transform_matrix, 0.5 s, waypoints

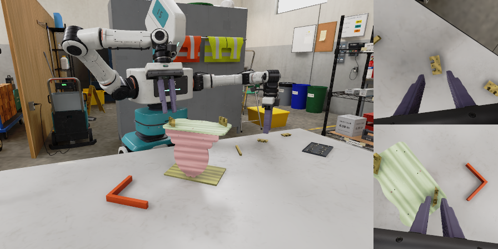R 454 -213 233, 35 -9 -93, -26 -96 -1, 22. L 493 332 68, 0 0 -100, -42 91 0, 50. Base. Camera 1147 -659 409, -77 58 -27, 60 80 0
right matrix: 0.900 -0.265 0.348 0.454 -0.250 -0.964 -0.088 -0.213 0.358 -0.008 -0.934 0.233; gripper: 0.022
left matrix: -0.906 -0.422 0.003 0.493 -0.422 0.906 0.003 0.332 -0.004 0.002 -1.000 0.068; gripper: 0.050
base: 0.000 0.000 0.000

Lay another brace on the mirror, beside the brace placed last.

right matrix: 0.899 -0.266 0.347 0.451 -0.251 -0.964 -0.090 -0.213 0.358 -0.006 -0.934 0.250
left matrix: -0.906 -0.422 0.002 0.494 -0.422 0.906 0.003 0.332 -0.003 0.002 -1.000 0.068
